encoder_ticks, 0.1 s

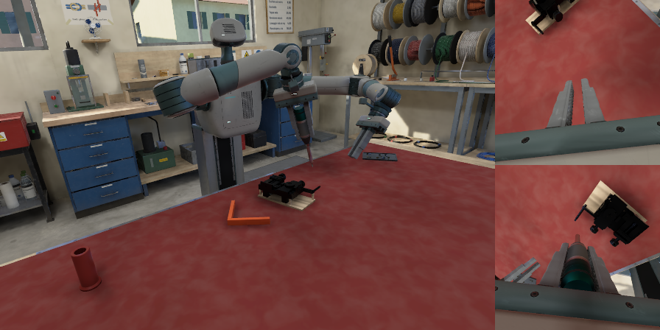R joints 97 29 -78 101 -76 87 -57, 581 -36 235, -1 30 -95, -75 -63 -19, 34. L joints 84 56 -88 97 -59 70 -78, 586 227 98, -11 -60 -79, -93 33 -12, 16. Torso joints 592. Base. Camera 1245 -705 481, -79 51 -35, 57 82 -7
3146,2376,1164,3200,1182,3040,1400,34,3009,2688,1043,3151,1376,2840,1155,16,592,0,0,2048

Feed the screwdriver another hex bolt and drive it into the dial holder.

3146,2384,1161,3215,1189,3085,1272,0,3033,2742,1021,3197,1288,2887,1112,16,597,0,0,2048
